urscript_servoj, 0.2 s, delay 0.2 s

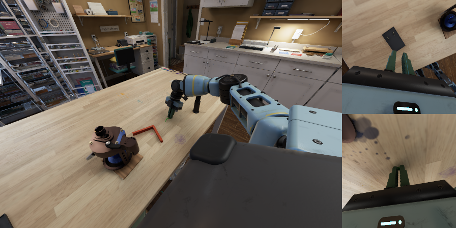R joints 111 60 -102 58 118 -71 86, 557 -499 19, 4 34 -94, -100 9 -1, 7. L joints 110 60 -55 110 89 -95 13, 521 297 274, 31 -21 -93, -57 -82 0, 17. Torso joints 372. Base. Head -50 40. Camera 181 -65 523, 49 -58 -65, -76 -65 0
servoj([1.9434, 1.0513, -1.7839, 1.0191, 2.0534, -1.2388, 1.5006]) # right
rq_move(238) # right
servoj([1.9143, 1.0510, -0.9628, 1.9175, 1.5553, -1.6604, 0.2233]) # left
rq_move(216) # left
set_torso([0.372])
set_base([0.000, 0.000, 0.0000])
set_head([-0.8667, 0.7017])

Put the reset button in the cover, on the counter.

servoj([1.9897, 1.0841, -1.7703, 1.0866, 2.0198, -1.2735, 1.5101]) # right
rq_move(255) # right
set_head([-0.8644, 0.7019])
